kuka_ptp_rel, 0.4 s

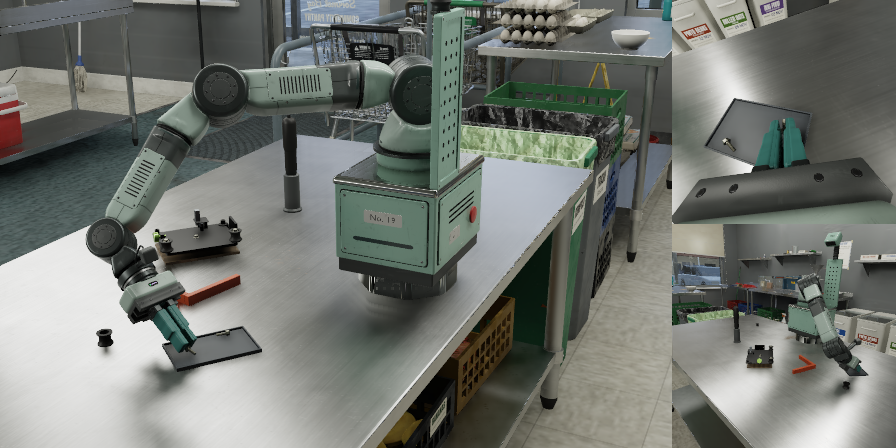R joints -35 84 28 64 17 66 47, 211 453 28, -78 17 -60, 22 98 0, 8. Camera -629 1469 713, 44 -83 -35, -88 -47 -2

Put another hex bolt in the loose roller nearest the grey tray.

PTP_REL {A1 -4.30, A2 -7.24, A3 -4.60, A4 1.68, A5 -4.76, A6 -3.35, A7 3.09}
GRIP(6.8)
